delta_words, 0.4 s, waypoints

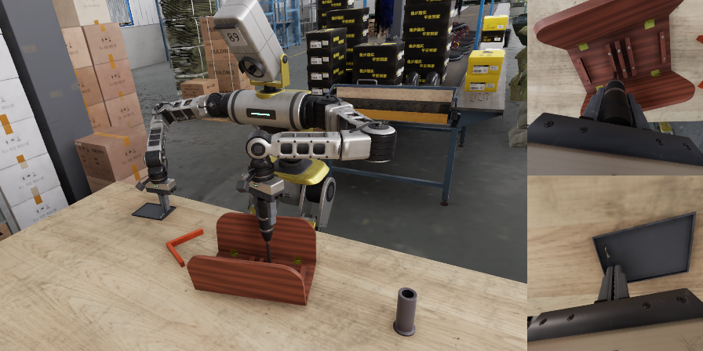R -452 682 1208, 0 100 0, -92 0 39, 2. L -44 517 817, -1 100 -1, -70 0 72, 37. Base. Camera 1462, -4 43 90, 100 10 0

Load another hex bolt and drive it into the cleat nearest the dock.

R right 25 up 29 near 49 tipnear 5 cw 16 tipright 13 close 2 L left 10 up 36 away 4 cw 4 close 37 B500500500
